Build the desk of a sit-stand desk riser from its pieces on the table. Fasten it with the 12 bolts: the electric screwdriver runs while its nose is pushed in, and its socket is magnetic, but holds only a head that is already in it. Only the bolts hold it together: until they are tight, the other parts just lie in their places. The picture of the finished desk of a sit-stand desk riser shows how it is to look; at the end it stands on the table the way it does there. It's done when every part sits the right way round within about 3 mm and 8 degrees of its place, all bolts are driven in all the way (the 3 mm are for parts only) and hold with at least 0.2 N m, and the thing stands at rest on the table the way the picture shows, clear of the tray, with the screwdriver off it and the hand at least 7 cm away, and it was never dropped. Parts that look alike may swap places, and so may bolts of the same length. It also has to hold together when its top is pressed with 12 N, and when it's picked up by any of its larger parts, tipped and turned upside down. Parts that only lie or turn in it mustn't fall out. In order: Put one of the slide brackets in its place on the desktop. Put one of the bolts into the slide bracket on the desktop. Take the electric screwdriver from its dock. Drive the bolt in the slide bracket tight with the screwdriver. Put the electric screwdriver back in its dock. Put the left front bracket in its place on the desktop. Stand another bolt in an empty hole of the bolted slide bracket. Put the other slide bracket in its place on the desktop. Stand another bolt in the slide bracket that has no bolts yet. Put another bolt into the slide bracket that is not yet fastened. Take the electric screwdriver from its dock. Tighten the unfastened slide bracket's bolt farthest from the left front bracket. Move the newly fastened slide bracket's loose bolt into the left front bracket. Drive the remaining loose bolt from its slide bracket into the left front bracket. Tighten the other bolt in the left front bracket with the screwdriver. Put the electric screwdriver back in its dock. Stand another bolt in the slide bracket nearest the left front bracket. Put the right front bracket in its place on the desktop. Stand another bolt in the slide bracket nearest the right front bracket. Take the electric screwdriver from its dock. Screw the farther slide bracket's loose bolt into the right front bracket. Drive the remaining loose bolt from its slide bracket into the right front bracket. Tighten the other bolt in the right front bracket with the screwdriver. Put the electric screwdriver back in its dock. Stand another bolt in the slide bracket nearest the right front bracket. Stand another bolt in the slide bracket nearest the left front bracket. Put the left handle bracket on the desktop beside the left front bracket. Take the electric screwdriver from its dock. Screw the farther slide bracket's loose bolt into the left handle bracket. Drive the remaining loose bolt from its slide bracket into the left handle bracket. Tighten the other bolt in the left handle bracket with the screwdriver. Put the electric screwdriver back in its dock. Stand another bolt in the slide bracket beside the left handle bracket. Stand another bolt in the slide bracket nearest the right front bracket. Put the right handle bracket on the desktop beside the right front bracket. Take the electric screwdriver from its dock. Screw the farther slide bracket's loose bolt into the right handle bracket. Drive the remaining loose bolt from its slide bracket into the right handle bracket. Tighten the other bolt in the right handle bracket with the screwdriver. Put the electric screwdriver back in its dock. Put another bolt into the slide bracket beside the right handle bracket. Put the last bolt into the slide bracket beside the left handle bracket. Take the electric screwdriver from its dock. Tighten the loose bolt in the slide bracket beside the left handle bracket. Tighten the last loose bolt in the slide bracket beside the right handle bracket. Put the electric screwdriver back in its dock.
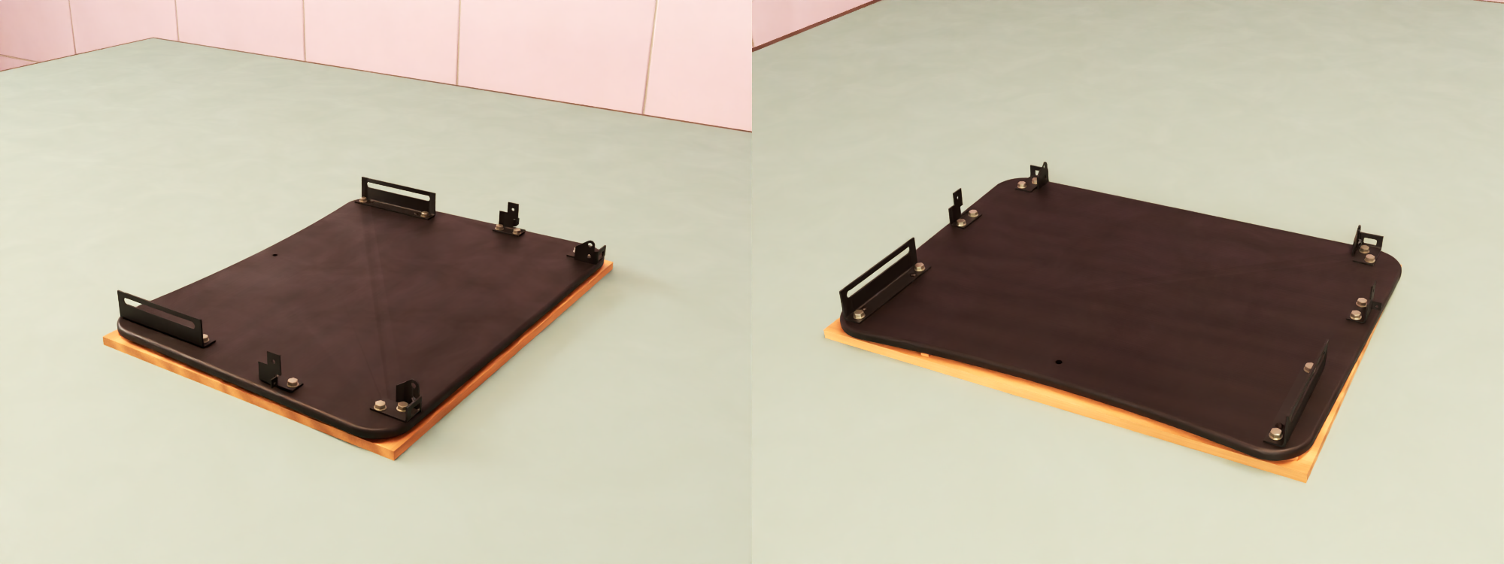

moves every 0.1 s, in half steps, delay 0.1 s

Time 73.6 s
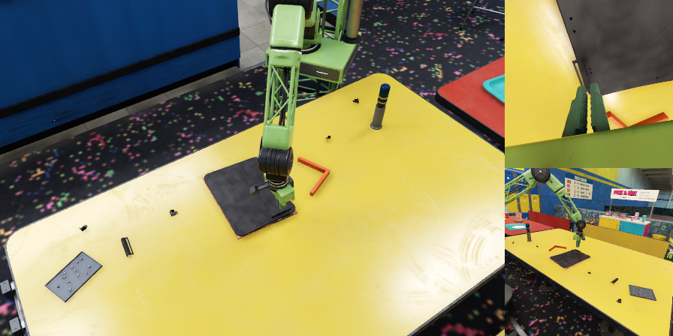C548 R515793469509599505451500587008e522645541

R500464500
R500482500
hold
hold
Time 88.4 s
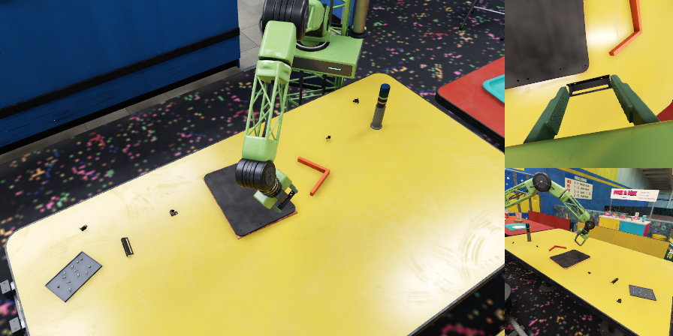C548 R519783467541587528565451558073e518661539

R503486501474510475500
R502490499474512477500
R503490501472512478500
R503492501471514481500
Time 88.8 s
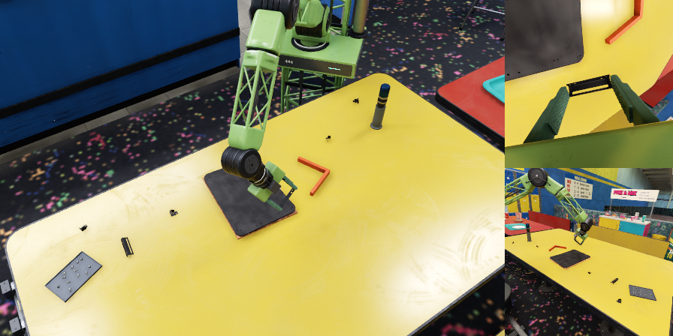C548 R520780467558581507560452563073e511654545

R503496501470516483500
R503496501470518488500
R501500502469520491500
R500506500470522497500
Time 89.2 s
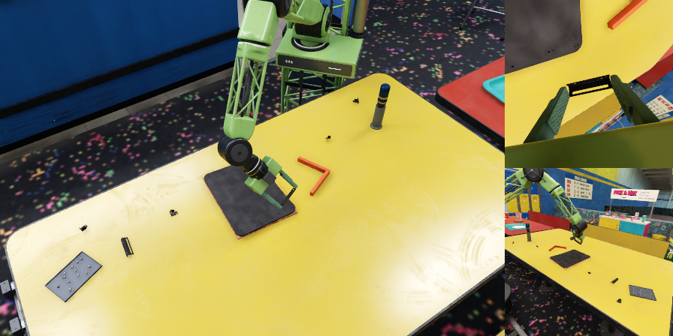C548 R520779467565573482563460566073e506648551

R498510501472524502500
R498514501475526508500
R498522501477526513500
R496528502482524522500
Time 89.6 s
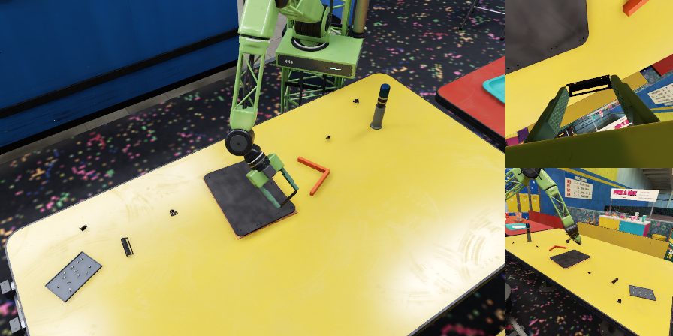C548 R520782467558569456576475560073e506643555

R497534504486522527500
R498538505492520526500
R497542504498516523500
R497538504501510517500
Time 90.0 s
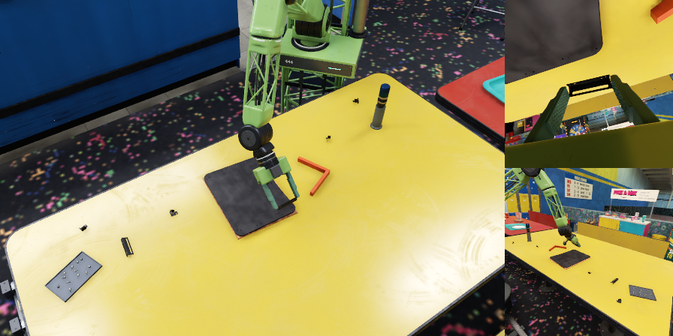C548 R519789468537573442587494549073e512640555

R501534502501504511500
R501522502
hold
hold
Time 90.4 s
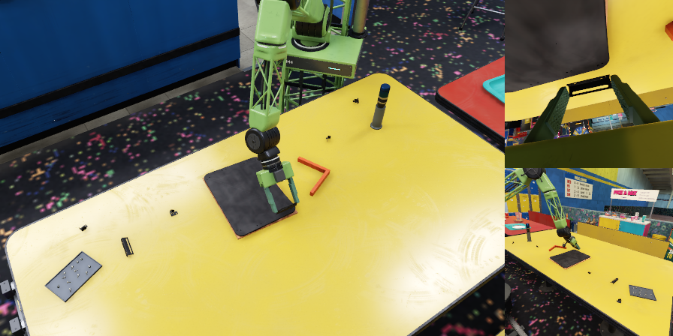C548 R519795468530575442589500546073e514643552

hold
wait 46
R499504503
R497506504
R497508504
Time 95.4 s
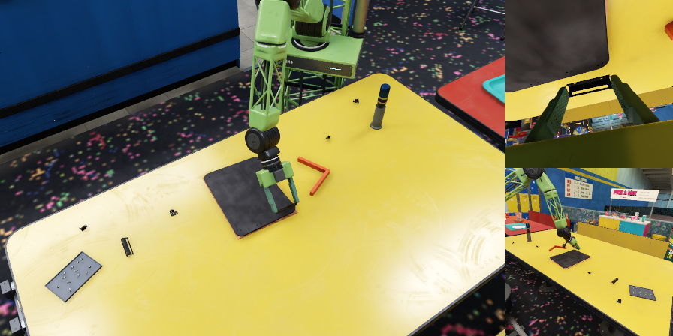C548 R519795468530575442589500546073e514643552

R497508504
R497508504
R497508504
R497510504
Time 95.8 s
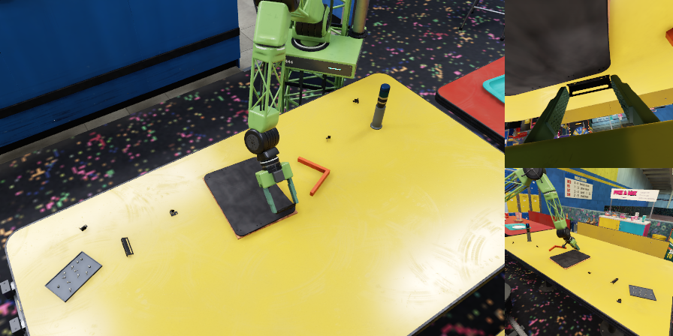C548 R519797469530575442589500546073e513644551

R499510503
R500510500
R500508500
R500506500
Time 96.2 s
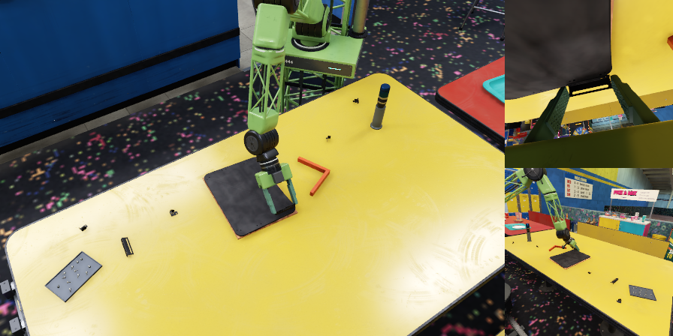C548 R518799470530575442589500546073e513646550

R500504500
hold
R500502500
R500500500
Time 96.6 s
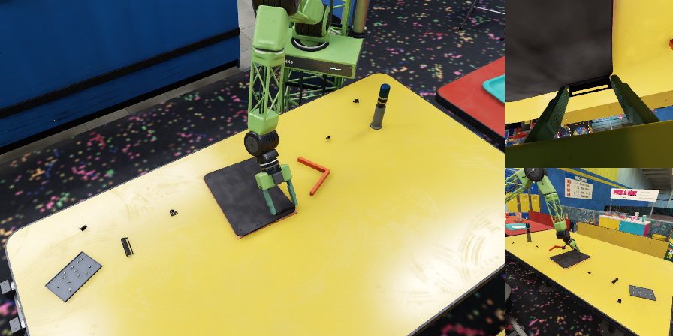C548 R518800470530575442589500546073e513646550

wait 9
R500502500
hold
hold
R501502502
hold
hold
R498500501
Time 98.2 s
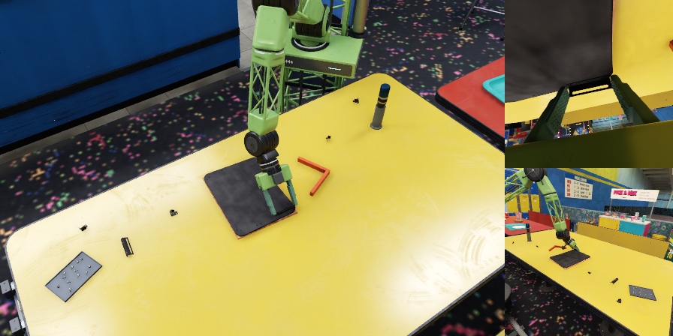C548 R518800470530575441589500546073e513646550

hold
R499500498
hold
R501502497
hold
R502500499
hold
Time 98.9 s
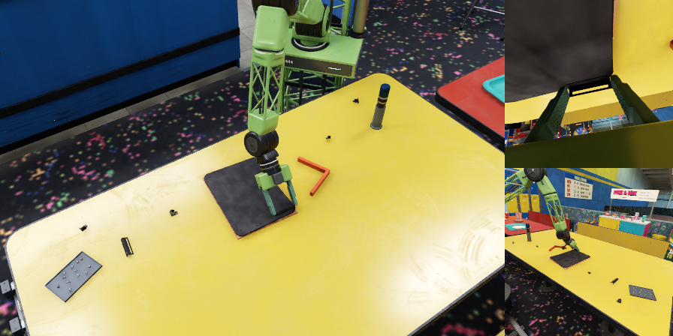C548 R518800470530575442589500546073e513647550

hold
R499500498500500500500
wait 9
R500500500500500500514
R500500500500500500508
hold
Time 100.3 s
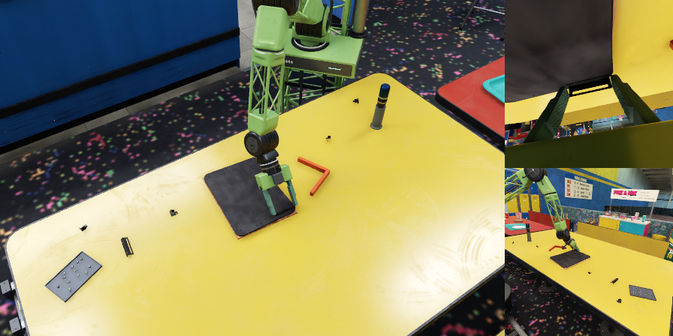C548 R518800470530576442589500546081e513646550

hold
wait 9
R500496500
R499484503
R500474504
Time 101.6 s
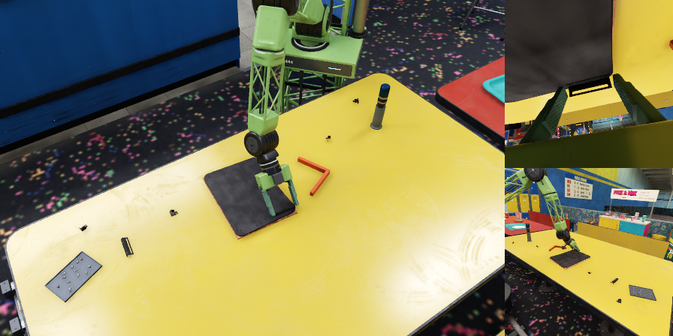C548 R518800470530576442589500546081e513646550

R499470503
R500478500
hold
hold
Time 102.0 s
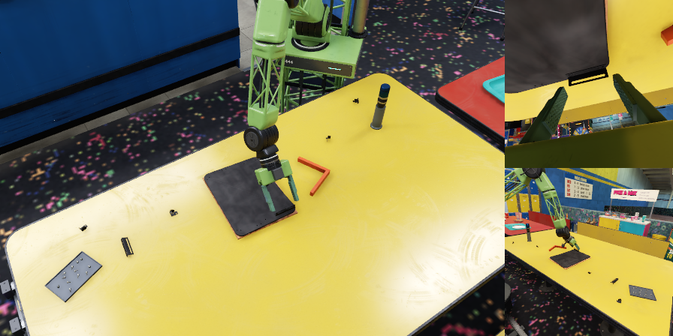C548 R518794470530576442589500546081e513642553

hold
hold
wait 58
R500496500
R500488500
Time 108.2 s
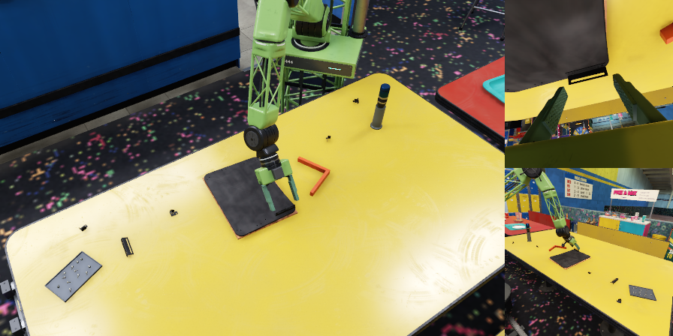C548 R518794470530576442589500546081e513642553

R500476500
R498460501
R498448501
R498446501
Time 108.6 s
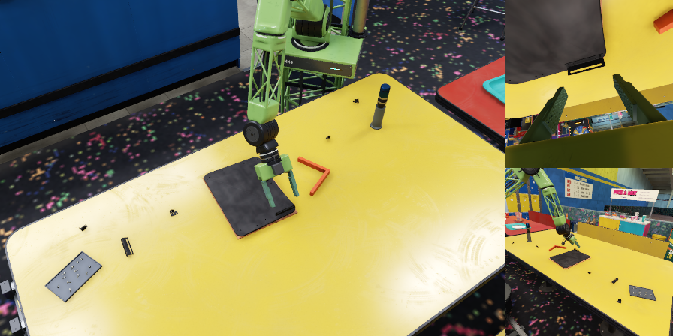C548 R518788470530576442589500546081e514638556

R500456500
R500468500
R500478500
R500490500
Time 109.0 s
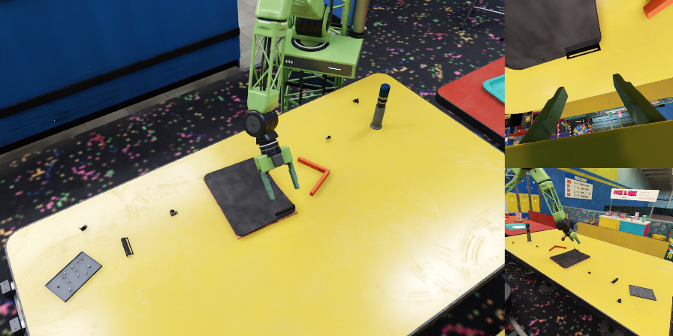C548 R518779471530576442589500546081e516631561

hold
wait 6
B502498499
B508493498
B516487497
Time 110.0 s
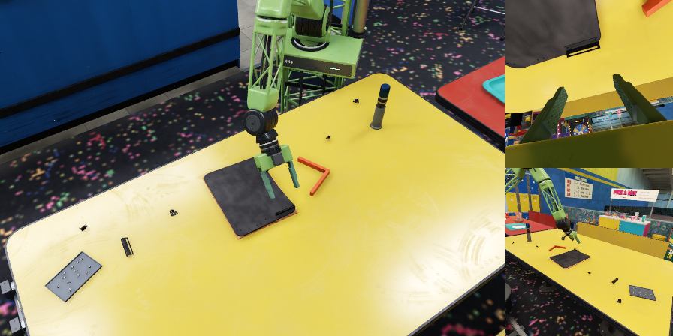C548 R518778470530576442589500546081e516630562

B524480496
B531474494
B537470492
B542466491
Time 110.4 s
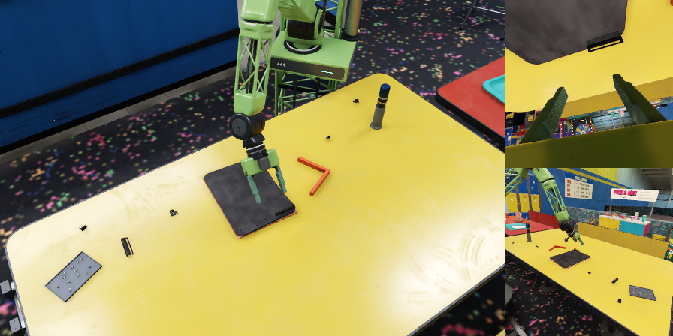C548 R504778465529576441589500545081e503630556

B547462491
B551460490
B553459490
B554458490
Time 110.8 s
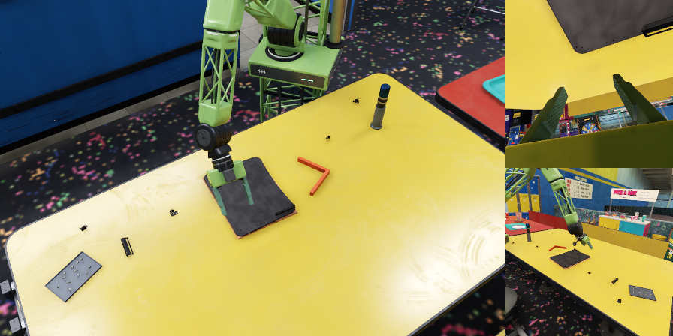C548 R476778452528576441591500542081e478630543

B554459489
B553461489
B551463490
B548465491
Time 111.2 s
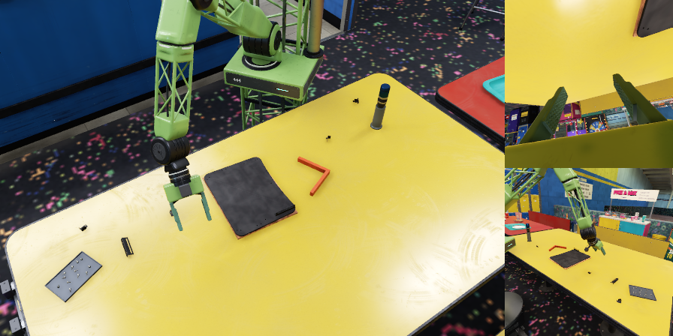C548 R444778438526576440592500539081e449630529

B544469492
B538474493
B531478494
B524483495
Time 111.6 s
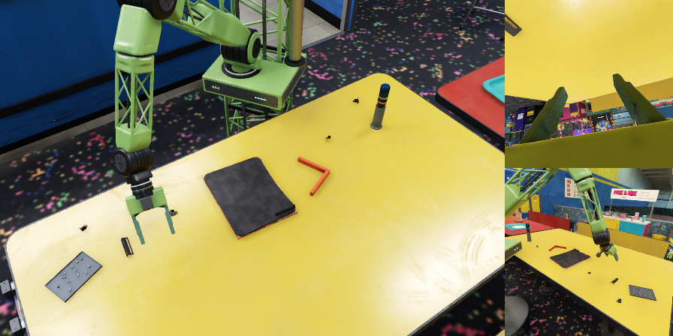C548 R418778427524576439593500537081e425630518

B517489497
B508495499
hold
hold
